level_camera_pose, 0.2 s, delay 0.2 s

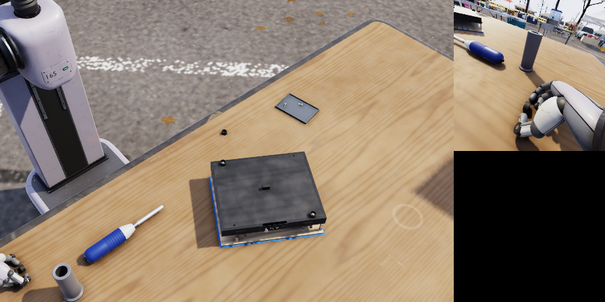R -463 1027 494, 37 85 38, 68 4 -74, 19, tips 14 17 90, 14 61 92, 5 36 62, -9 34 55. Base. Camera 1788, 1 77 64, 100 -1 0
R384757374537585538568504426019t500500500i500500500m500500500r500500500 B500500500

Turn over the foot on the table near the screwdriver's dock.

R384751373537585538568503426019
